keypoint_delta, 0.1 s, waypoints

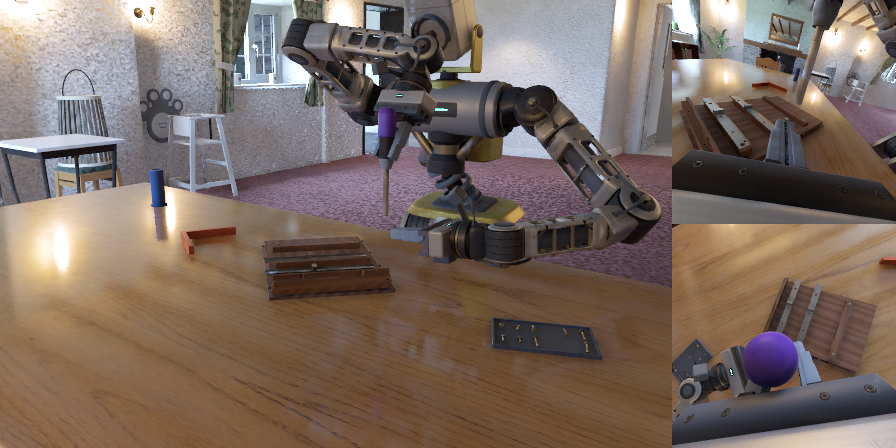R 97 151 1092, -38 87 -33, -66 0 75, 29. L 120 302 1056, -79 9 60, 60 0 80, 2. Base. Camera 1151, 0 26 97, 100 0 0

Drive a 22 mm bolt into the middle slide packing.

R508496486480499520519499476 L500500500497501496503501504 B500500500
